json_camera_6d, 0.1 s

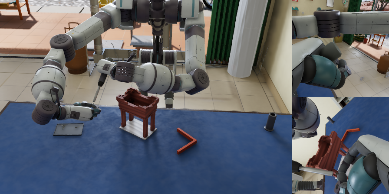R -254 44 1433, 26 -21 94, 90 40 -16, 0, tips 25 50 133, 28 66 134, 9 54 87. L -187 -129 1546, 2 18 98, 93 35 -9, 0, tips 48 -80 126, 30 -52 80, 8 -50 81. Base. Camera 1803, 0 -83 -55
{"right": {"position": [-0.254, 0.044, 1.433], "rotation": [0.345, -0.892, -0.293, 0.902, 0.401, -0.158], "gripper": 0.000, "thumb": [0.025, 0.050, 0.133], "index": [0.028, 0.066, 0.134], "middle": [0.009, 0.054, 0.087]}, "left": {"position": [-0.187, -0.129, 1.546], "rotation": [0.361, -0.918, 0.163, 0.932, 0.351, -0.086], "gripper": 0.000, "thumb": [0.048, -0.080, 0.126], "index": [0.030, -0.052, 0.080], "middle": [0.008, -0.050, 0.081]}, "base": [0.000, 0.000, 0.000]}

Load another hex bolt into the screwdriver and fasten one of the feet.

{"right": {"position": [-0.254, 0.043, 1.433], "rotation": [0.346, -0.892, -0.293, 0.902, 0.402, -0.157], "gripper": 0.000, "thumb": [0.025, 0.052, 0.132], "index": [0.029, 0.063, 0.133], "middle": [0.009, 0.054, 0.087]}, "left": {"position": [-0.187, -0.129, 1.546], "rotation": [0.362, -0.917, 0.171, 0.932, 0.351, -0.088], "gripper": 0.000, "thumb": [0.044, -0.089, 0.119], "index": [0.031, -0.057, 0.069], "middle": [0.007, -0.052, 0.075]}, "base": [0.000, 0.000, 0.000]}
